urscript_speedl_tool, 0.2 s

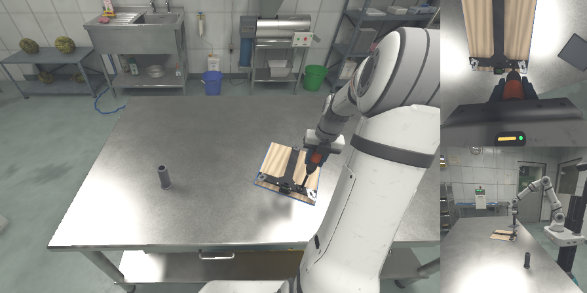R 330 550 506, 0 100 1, 96 1 -28, 36. Base. Head 0 43. Camera 731, 0 69 73, 100 0 0

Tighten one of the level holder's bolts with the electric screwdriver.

speedl(in_tool([0.001, 0.000, 0.003, 0.00, 0.00, 0.00]), a=5)
rq_move(255)
set_base([0.000, 0.000, 0.00])
set_head([0.00, 0.00])
